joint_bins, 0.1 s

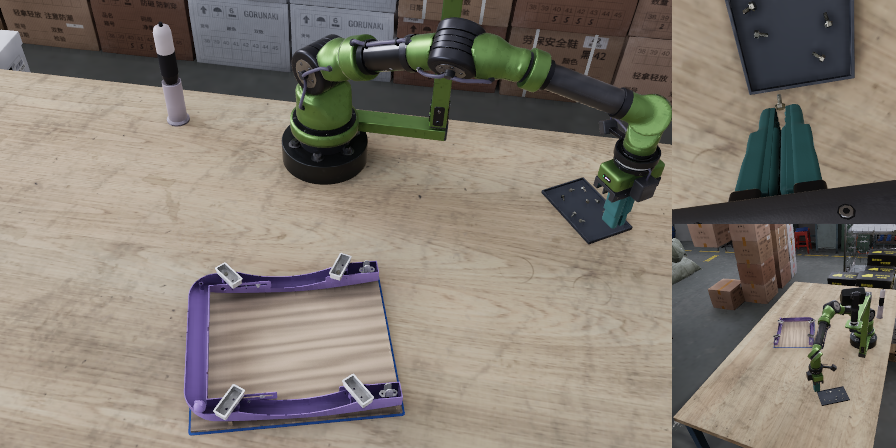R joints -54 58 42 64 -61 83 35, 141 537 65, 0 2 -100, -57 82 2, 6. Camera 1114 230 961, -69 -13 -71, -18 98 0

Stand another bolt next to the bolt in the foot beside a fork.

141 114 134 149 132 116 131 15
